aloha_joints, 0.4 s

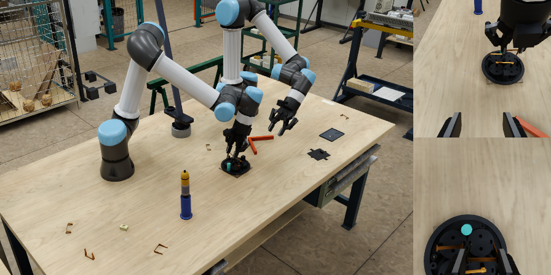R joints 39 20 104 108 98 133, 386 -27 90, -13 -27 -95, -99 7 12, 35. L joints -7 -1 130 122 47 -100, 467 167 157, -1 -69 -72, -100 0 1, 48. Camera 1393 -1133 1067, -62 59 -52, 68 73 0
[-0.121, -0.025, 2.272, 2.126, 0.815, -1.739, 0.56, 0.679, 0.344, 1.813, 1.879, 1.708, 2.324, 0.41]

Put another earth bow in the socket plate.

[-0.121, -0.025, 2.272, 2.126, 0.815, -1.739, 0.56, 0.678, 0.351, 1.822, 1.897, 1.708, 2.323, 0.31]
